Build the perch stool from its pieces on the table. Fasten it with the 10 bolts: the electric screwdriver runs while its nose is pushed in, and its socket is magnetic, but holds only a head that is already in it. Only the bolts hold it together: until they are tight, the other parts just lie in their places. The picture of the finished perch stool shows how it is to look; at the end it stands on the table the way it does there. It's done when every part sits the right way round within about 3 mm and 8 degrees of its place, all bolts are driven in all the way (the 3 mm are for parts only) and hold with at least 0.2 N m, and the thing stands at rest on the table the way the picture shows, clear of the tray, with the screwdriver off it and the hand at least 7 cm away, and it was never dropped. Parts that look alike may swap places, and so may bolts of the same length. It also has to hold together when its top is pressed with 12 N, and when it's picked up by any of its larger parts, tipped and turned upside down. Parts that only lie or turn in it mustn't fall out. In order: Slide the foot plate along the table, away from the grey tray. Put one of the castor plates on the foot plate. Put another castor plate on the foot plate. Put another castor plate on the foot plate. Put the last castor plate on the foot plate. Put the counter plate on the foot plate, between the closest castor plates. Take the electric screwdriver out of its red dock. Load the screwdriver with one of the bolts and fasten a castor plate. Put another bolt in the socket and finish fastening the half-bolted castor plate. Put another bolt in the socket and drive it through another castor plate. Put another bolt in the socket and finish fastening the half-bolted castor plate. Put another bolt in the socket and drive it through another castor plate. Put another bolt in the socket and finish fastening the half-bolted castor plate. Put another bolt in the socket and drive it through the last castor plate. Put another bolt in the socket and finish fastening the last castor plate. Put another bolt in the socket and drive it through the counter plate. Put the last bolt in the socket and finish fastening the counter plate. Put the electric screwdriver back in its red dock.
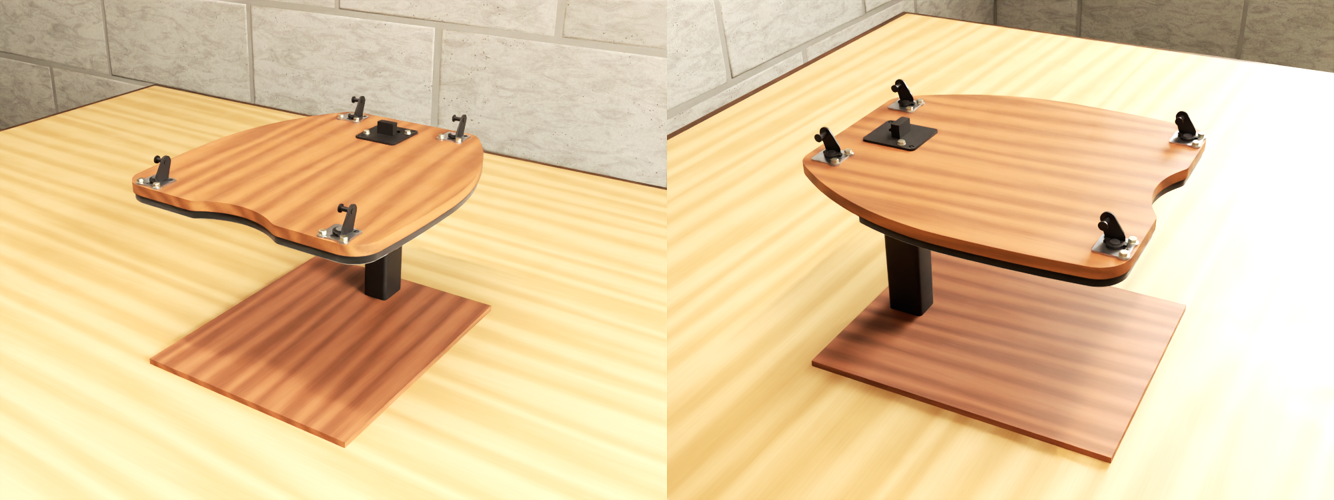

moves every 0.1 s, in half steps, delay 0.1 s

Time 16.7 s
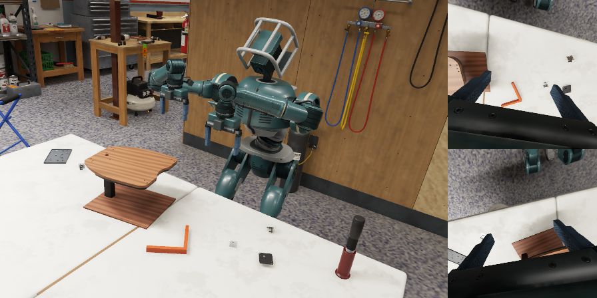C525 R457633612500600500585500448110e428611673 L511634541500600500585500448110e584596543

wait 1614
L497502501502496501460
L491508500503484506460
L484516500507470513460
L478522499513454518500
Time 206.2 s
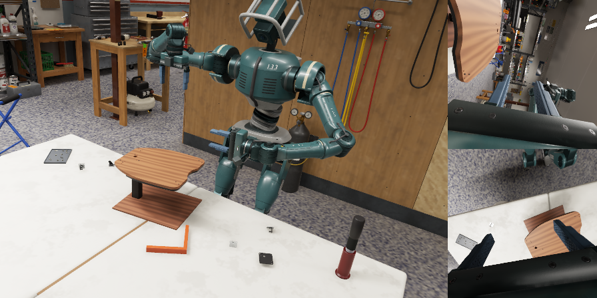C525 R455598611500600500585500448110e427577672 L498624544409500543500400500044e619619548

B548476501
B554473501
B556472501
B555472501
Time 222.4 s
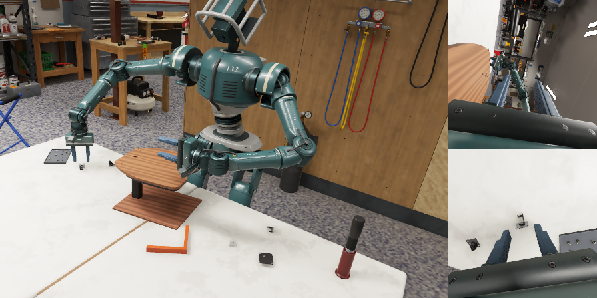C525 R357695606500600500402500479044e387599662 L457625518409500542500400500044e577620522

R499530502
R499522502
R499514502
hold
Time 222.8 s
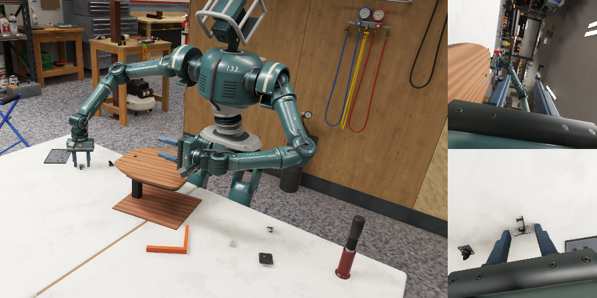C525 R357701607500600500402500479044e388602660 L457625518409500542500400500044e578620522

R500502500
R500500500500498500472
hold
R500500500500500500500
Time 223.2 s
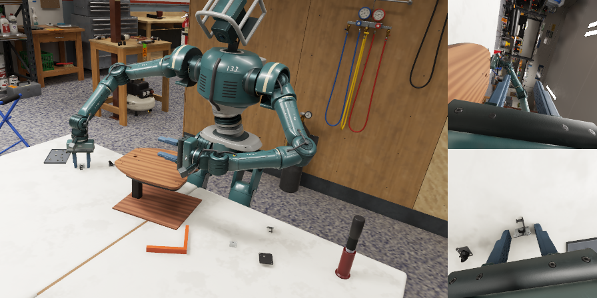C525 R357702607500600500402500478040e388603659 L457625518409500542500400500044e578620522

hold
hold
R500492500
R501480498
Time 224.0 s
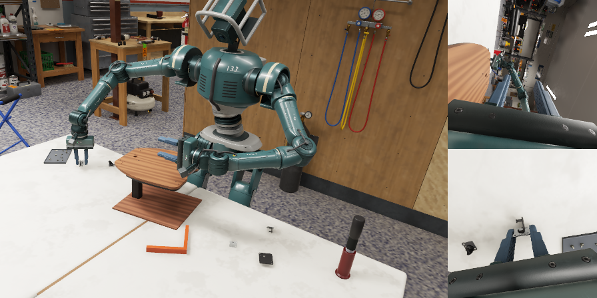C525 R357696607500600500402500478027e388600662 L457625518409500542500400500044e578620522

R499484497
hold
hold
hold
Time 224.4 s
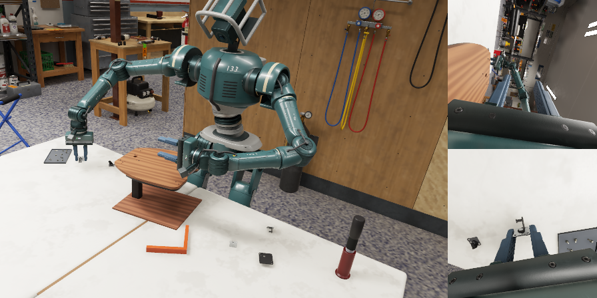C525 R356692606500600500402500478027e387598663 L457625518409500542500400500044e577620522

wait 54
L500500500500500500482
R509492491497500501500 L500498500499500497500
R519482478495498502500 L500498500501500494500
R534470464493496505500 L498496499501500489500
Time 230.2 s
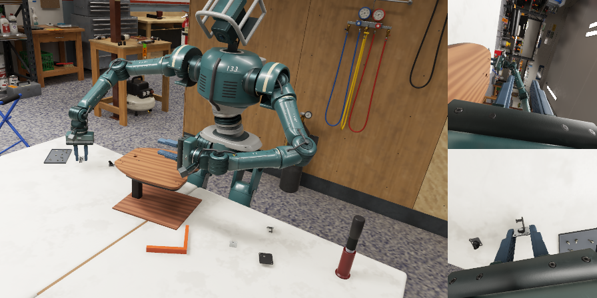C525 R358691605500600499402500478027e387598663 L457625518409502542498400500027e578619522

R549462454489496508500 L496496500502500488500
R557454442486496508500 L497494498502500485500
R562448434484496507500 L497496498503500481500
R564444430484496507500 L495492497503500479500
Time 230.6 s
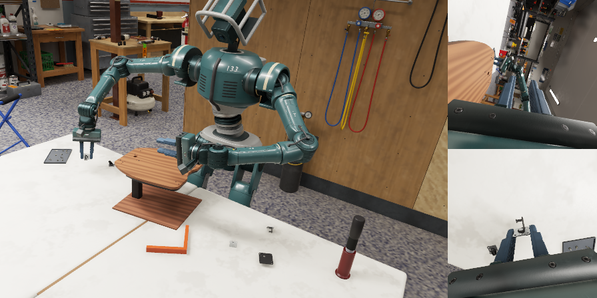C525 R368683595495599490403492475027e388596666 L457624517410510542488401498026e578615519

R560442433484496507500 L492490498504500477500
R562440434483496509500 L492490498503500474500
R565442436485496510500e495492481 L491492500504498472500
R567442432485496510500 L489490499502498471500
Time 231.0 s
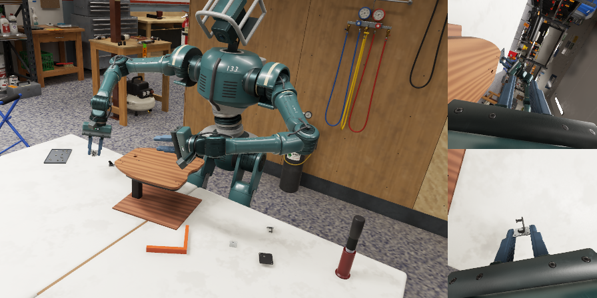C525 R381670581489597479405483474027e387594665 L455622517413524542471404496026e576606515

R568444430483494509500 L490490497502498471500
R565446433484494507500 L491492495503496470500
R565444433485496510500 L491490495503494470500
R566442431485496510500 L492488493502494471500
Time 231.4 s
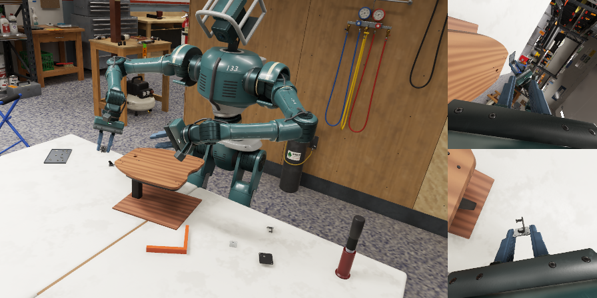C525 R395658567483593468407474473027e386595658 L453620516419541541452413492026e572594512

R566440431485496510500 L494490494503494474500
R566440431485496510500 L496490495502494476500
R568440430485496510500e504498418 L497490498502494476500
R570438431485496510500 L495492497501494478500
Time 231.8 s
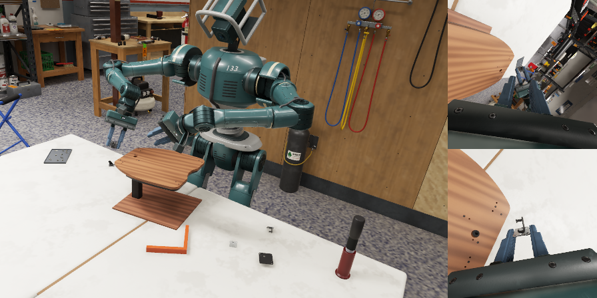C525 R410646553477588457410464474027e386596644 L452618515426555538437423488026e567584510

R567440437485496510500 L495494497500496479500
R567444437484496512500 L497494498501496482500
R565446436484496512500 L497494498500494484500
R565452436487496511500 L497496498499494486500
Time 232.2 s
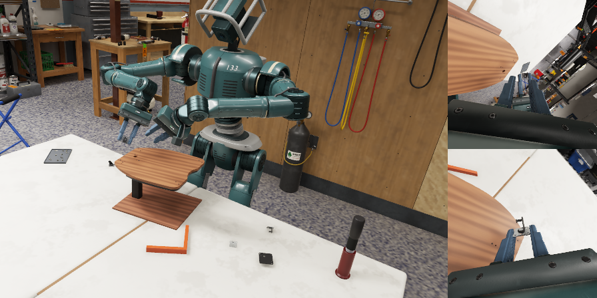C525 R424634539472580447414454476027e388596626 L451617515433565536427433485026e562576510

R561462440488496509500 L496494500501496487500
R556472444488496509500e534488427 L497494501500498488500
R550482450490498506500 L499496502500498491500
R540488461493498505500 L500498500499498493500
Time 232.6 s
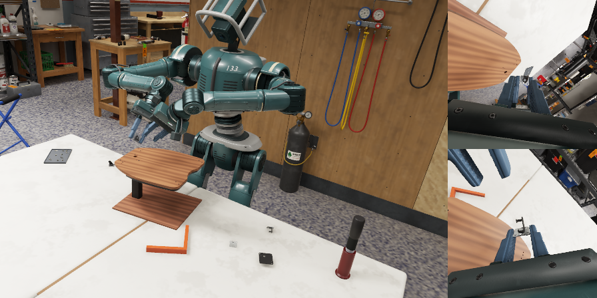C525 R436626527468573440418447478027e395594609 L451616514438571534422440483026e558572511

R528492470495498504500 L501496498499498493500
R513498484
hold
hold
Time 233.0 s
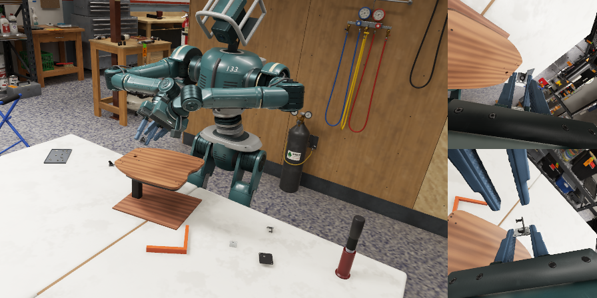C525 R441625521467571438420444479027e400593601 L451615514441573533420443482026e557570511

hold
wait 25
L496502503
L493506505
L487512507
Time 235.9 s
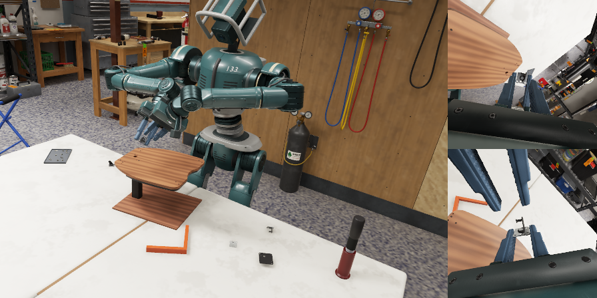C525 R441625522467571438420444479027e400593601 L450616515441573533420443482026e557571511

L482518508
L478522511502498501500
L478522511
L482518508
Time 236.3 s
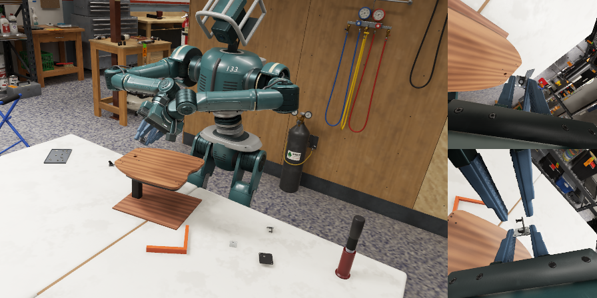C525 R441625522467571438420444479027e400593601 L446620516440573534420443481026e554572511

L485516506
L490514506
L494510503
L496506503
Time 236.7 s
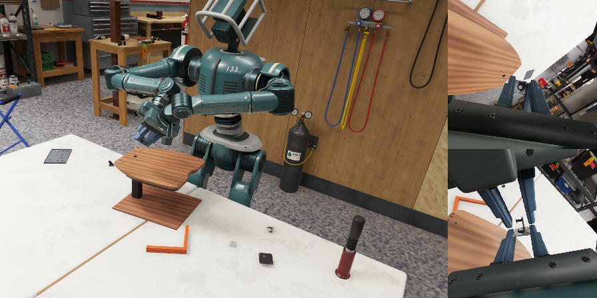C525 R441625522467571438420444479027e400593601 L444623518440573534420443481026e551574511

hold
hold
L500500500500500500474
hold
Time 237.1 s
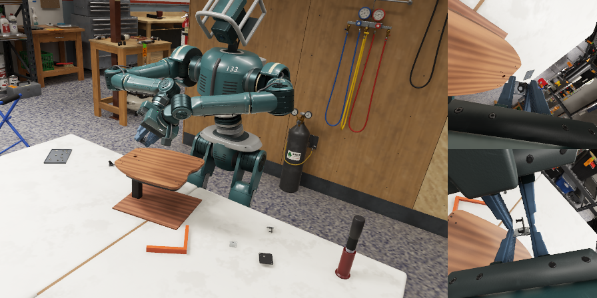C525 R441625522467571438420444479027e400593601 L443623518440573534420443481025e550574511

hold
hold
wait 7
R500500500500500500515
hold
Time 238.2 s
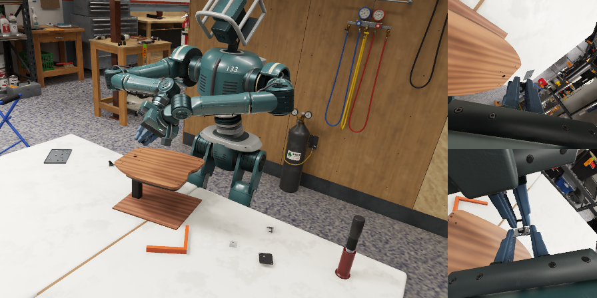C525 R441625522467571438420444479027e400593601 L443623518440573534420443481011e550574511

hold
hold
R503496504
R505488512
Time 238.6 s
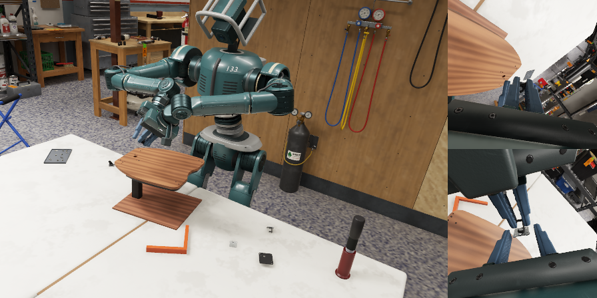C525 R441625522467571438420444479042e400593601 L443623518440573534420443481011e550574511

R509478521
R510472526
R511472525
R512478520
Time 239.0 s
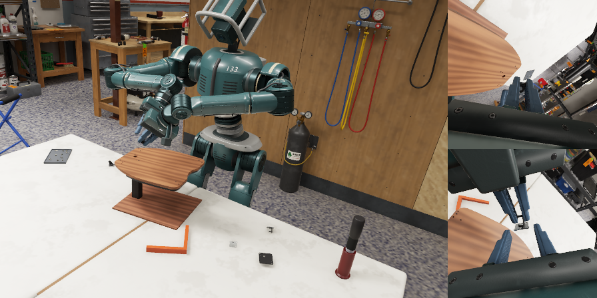C525 R443621525467571438420444479042e400592601 L443623518440573534420443481011e550574511

R508484514
hold
hold
hold
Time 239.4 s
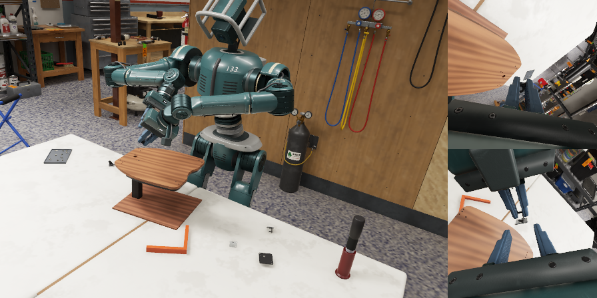C525 R445618529467571438420444479042e400590601 L443623518440573534420443481011e550574511

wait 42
R493502508503498499486 L502502501497502501500
R483504523508492502500 L505504498492508502500e503494499
R471510544514486503500 L511508497485516506500
R462522561520480502500 L513512498480522507500
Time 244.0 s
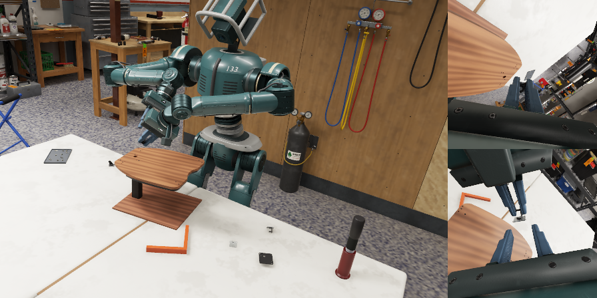C525 R443618530468573439421444476030e398590603 L444624518440573533420442484011e550574511

R453540572524476502500 L517518498475526509500
R446556577526472503500 L520518497471532511500
R445566579526470503500 L524520497468536512500
R447568576527468501500 L529522498464540512500
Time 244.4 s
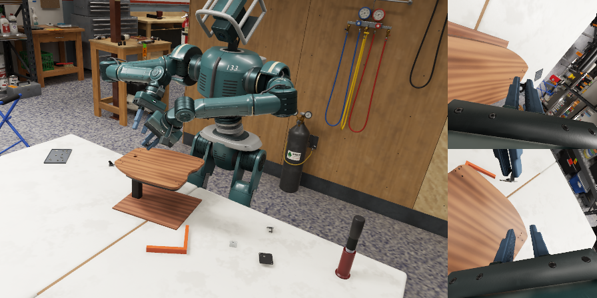C525 R434625544476581446428448454028e389590621 L447627517442575531423436510011e553575511

R449564572527468501500 L529524498464542512500
R449566572525468500500 L529524498465542510500
R449568575523466499500 L528526495465542510500
R447568578523466496500 L526528494464544512500
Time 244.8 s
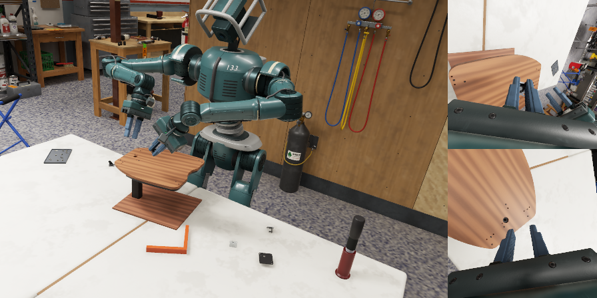C525 R422640560486590458442458430028e385591643 L453631517444578528438438548011e558578510

R446568580523464496500 L528528495465544510500
R444568581521464496500 L528524495465544510500
R444568584521464496500 L528524495466544508500
R444564581519464495500 L527522497467544509500
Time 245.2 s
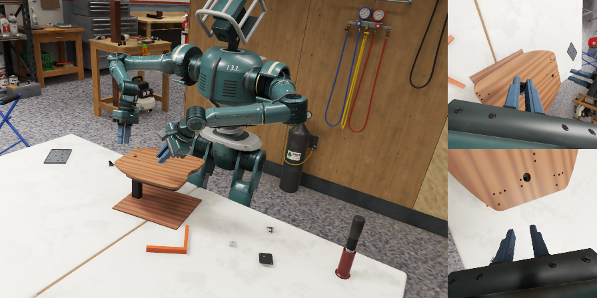C525 R411654577498596471461472412028e386590663 L459637516447581525463452579011e562581510

R444566581518464492500 L530524496467546509500
R447564576518464492500 L530524496468546508500
R449566575517462491500 L527524497469542506500
R449568572515462490500 L523520496472538505500e513500501
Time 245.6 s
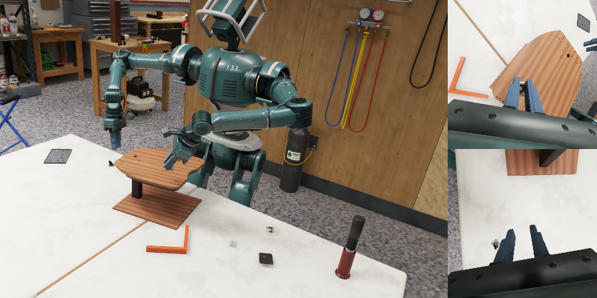C525 R399668593509598484484486402028e389589673 L465642515450583522494471596011e566583510

R450564569513464489500e500506500 L518518496476534505500
R451556567513466489500 L514514496479532504500
R455548560510470490500 L514512496482528504500
R465544554510474490500 L511512497485522503500
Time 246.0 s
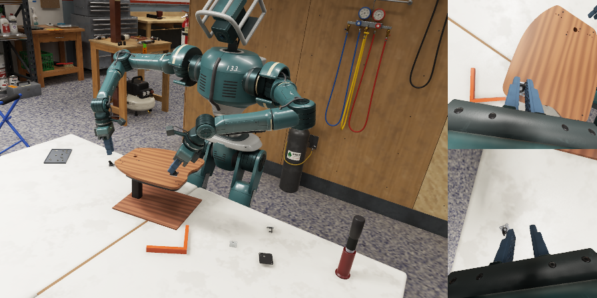C525 R388681608519598497509496401028e389590674 L469646515452585519520489597011e569584511

R475534541507480492500 L508508498489516503500
R482524529505486496500 L508506498493514501500
R489516519504492497500 L508504498496510500500
R495506509501496498500 L503502499497504501500
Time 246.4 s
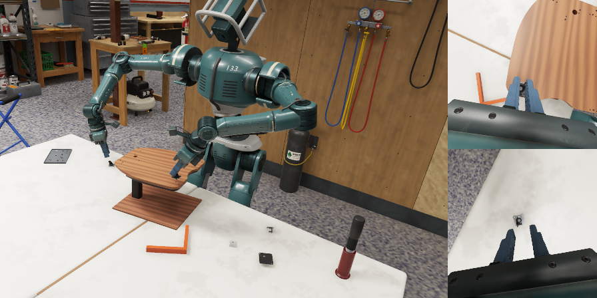C525 R383689617525597506524500403028e389592672 L471648514453586518534498594011e570585511

hold
hold
hold
hold
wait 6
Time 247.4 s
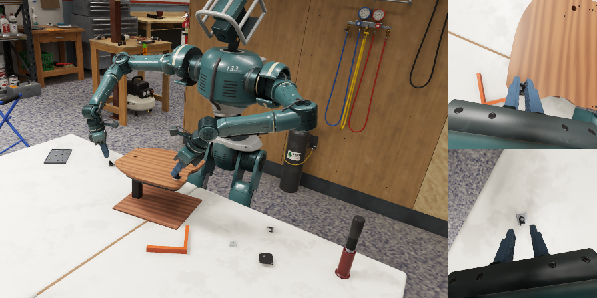C525 R382689618525597507525500403028e389592672 L471648514453586518535500593011e570585511

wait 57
L500504500
L500508500
L502512501
L502514501
L503518499
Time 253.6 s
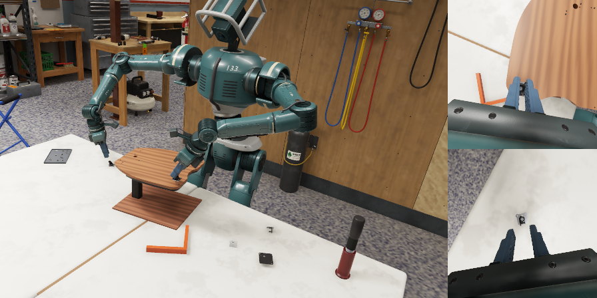C525 R382689618525597507525500403028e389592672 L471650514453586518536500593011e570585511

L501518498
L500516500
L497512501
L500510500
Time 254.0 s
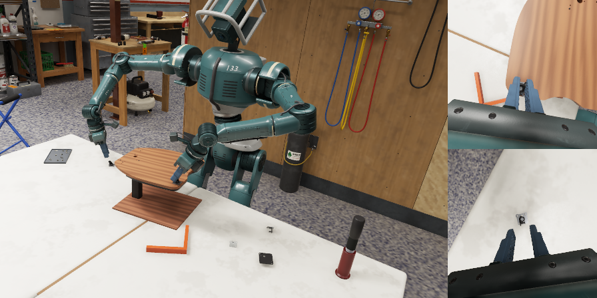C525 R382689618525597507525500403028e389592672 L471653514453586518535499593011e570587511

L500508500
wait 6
L500504500
L500500500500500500515
hold
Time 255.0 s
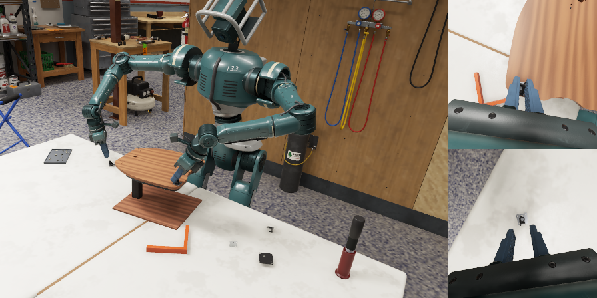C525 R382689618525597507525500403028e389592672 L471654514453586518535500594011e570588511

hold
hold
hold
L502492501
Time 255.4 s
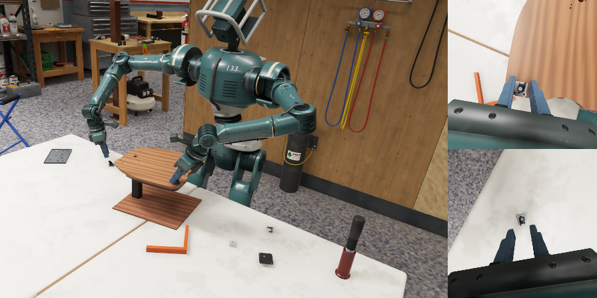C525 R382689618525597507525500403028e389592672 L471654514453586518535500594026e570588511

L502482501
L503472499
L504466497
L505464498
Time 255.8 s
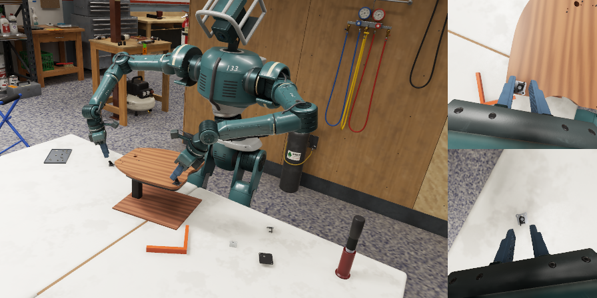C525 R382689618525597507525500403028e389592672 L472649514453586518535500594026e571586511

L505466498
L504472497
L501480498
L500488500
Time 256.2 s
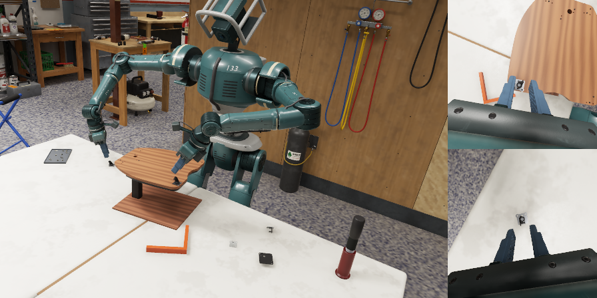C525 R382689618525597507525500403028e389592672 L473643514453586518535500594026e573583511

L500496500
hold
hold
hold
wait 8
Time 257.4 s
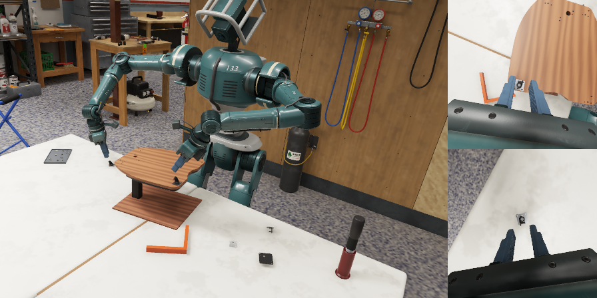C525 R382689618525597507525500403028e389592672 L473642514453586518535500594026e573583511

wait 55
R500502500
R503510499
R506518501
R508526502
R510530503
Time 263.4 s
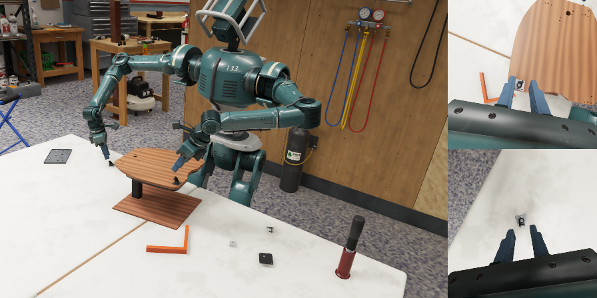C525 R383692618525597507525500403028e389593671 L473642514453586518535500594026e573583511

R510532503
R508528502
R505522503
R503514502
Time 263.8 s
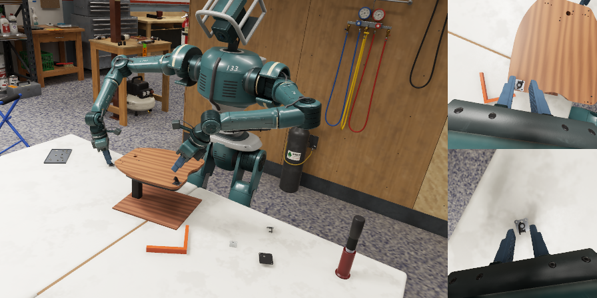C525 R385698619525596507525500403028e389595669 L473642514453586518535500594026e573583511

hold
hold
R500500500500500500472
hold
hold
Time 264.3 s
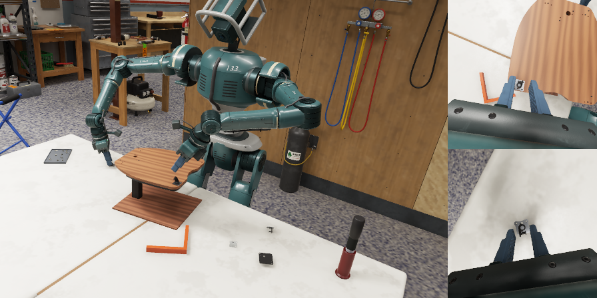C525 R385699619525597507525500403026e389596668 L473642514453586518535500594026e573583511

hold
hold
hold
R500498500
R500488500
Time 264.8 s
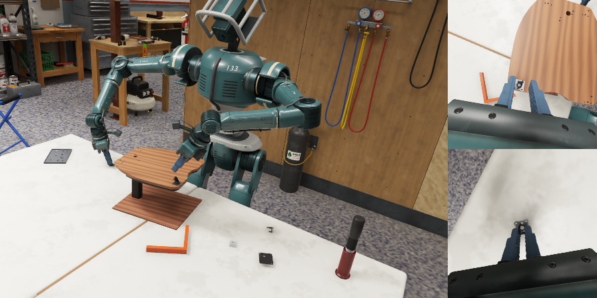C525 R385699619525597507525500403011e389596668 L473642514453586518535500594026e573583511

R500474500
R499464502
R499462502
R500470500
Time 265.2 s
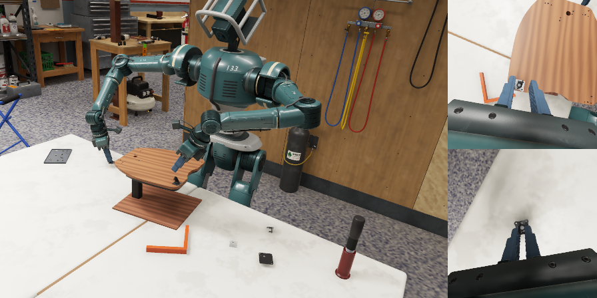C525 R385695619525597507525500403011e389594671 L473642514453586518535500594026e573583511

R501480498
R501488498
hold
hold
